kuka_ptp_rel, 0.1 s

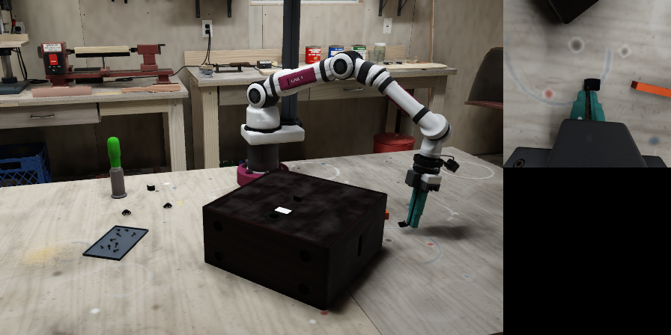R joints -35 63 61 -27 72 109, 436 272 30, 0 -13 -99, -100 0 0, 6. Camera 1333 -389 553, -91 24 -34, 26 97 0

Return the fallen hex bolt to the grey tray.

PTP_REL {A1 -0.56, A2 -0.03, A3 0.18, A4 -0.05, A5 -0.29, A6 -0.67}
GRIP(0.0)
